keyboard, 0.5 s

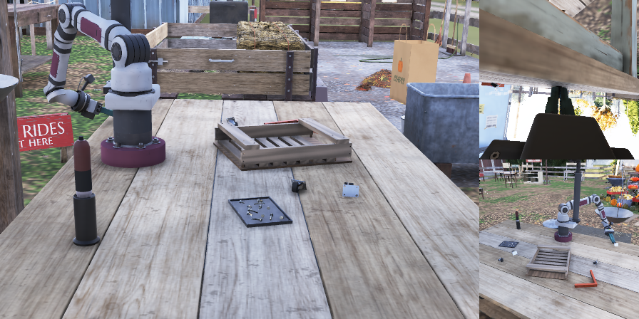R -387 461 2053, 75 42 51, -57 0 82, 2. Camera 475, 1 28 96, 100 -2 0

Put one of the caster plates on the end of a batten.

> a2 r3 s5 i2 q3 l2 z21
